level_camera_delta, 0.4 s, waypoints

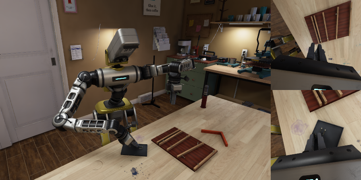R 6 656 811, 57 76 30, 47 0 -88, 13. L 222 422 902, 0 100 0, 16 0 -99, 11. Base. Camera 679, 0 36 93, 100 0 0

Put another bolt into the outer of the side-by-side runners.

R500504501500501500500 B500500501
